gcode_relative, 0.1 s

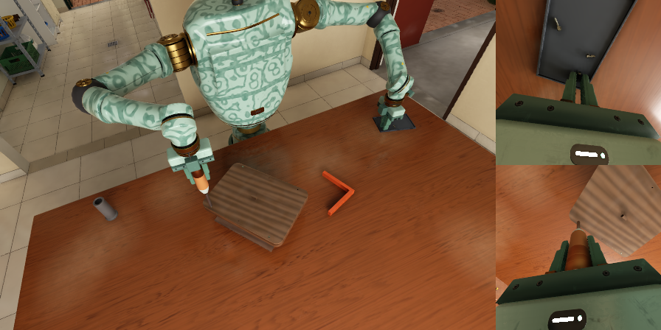R 465 -308 251, -1 0 -100, 10 100 0, 34. L 354 496 15, 0 0 -100, 98 -18 0, 10. Base. Camera 988 -296 840, -64 17 -75, 37 92 -11

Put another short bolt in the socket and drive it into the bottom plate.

T1 G91 G1 X0.0 Y0.0 Z-2.0 A0.0 B0.0 C0.0 S24.4
T2 G91 G1 X0.0 Y0.0 Z0.0 A0.0 B0.0 C0.0 S10.2
